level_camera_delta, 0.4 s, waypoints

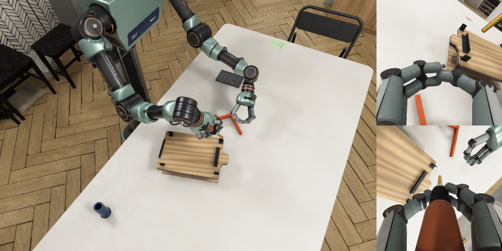R 53 827 525, 41 88 23, 76 -47 46, 19, tips 0 -19 146, 12 17 146, -12 17 145. L 194 959 644, -23 50 -83, -94 -32 7, 0, tips 0 5 128, 12 -5 130, -12 -3 130. Base. Camera 1088, -4 83 56, 100 5 0

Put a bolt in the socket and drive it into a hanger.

R568488545504492494485t500532484i500474488m500473485 L503490477498487517500t500498499i500501500m500502499 B500500500
